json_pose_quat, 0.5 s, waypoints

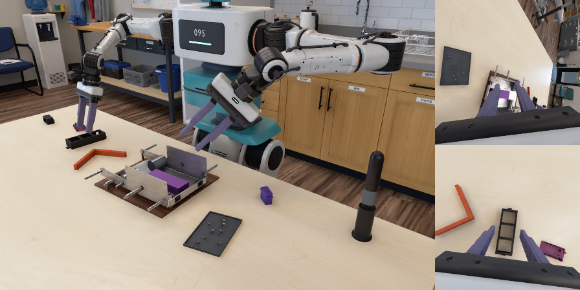R 378 -425 66, 31 -2 -95, -8 -100 0, 70. L 438 251 227, 41 -57 -71, 41 -58 70, 41. Base. Camera 990 831 577, -67 -61 -42, -67 75 -1
{"right": {"position": [0.378, -0.425, 0.066], "rotation": [0.006, 0.987, -0.038, 0.156], "gripper": 0.070}, "left": {"position": [0.438, 0.251, 0.227], "rotation": [0.361, 0.882, 0.279, 0.117], "gripper": 0.041}, "base": [0.000, 0.000, 0.000]}

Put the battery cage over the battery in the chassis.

{"right": {"position": [0.381, -0.425, 0.019], "rotation": [0.007, 0.987, -0.037, 0.154]}, "left": {"position": [0.439, 0.251, 0.227], "rotation": [0.361, 0.882, 0.280, 0.117]}}
